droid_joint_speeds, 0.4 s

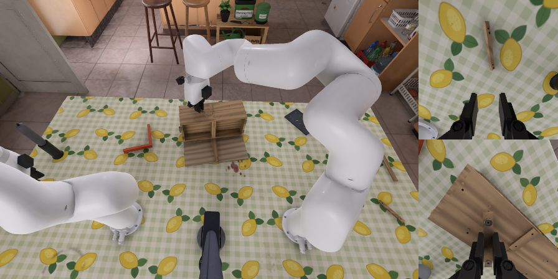R joints 47 21 -3 94 1 65 -9, 471 70 202, 0 0 -100, 79 -61 0, 12. L joints -15 -22 -59 148 -23 50 65, 160 659 116, 0 -6 -100, 87 50 -3, 30. Camera -89 3 796, 55 2 -83, 4 -100 0

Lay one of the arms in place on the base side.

[0.00, 0.00, 0.00, 0.00, 0.00, 0.00, 0.00, 0.93, 0.43, 0.65, -0.56, -0.01, 0.60, -0.56, -0.32, 0.66]
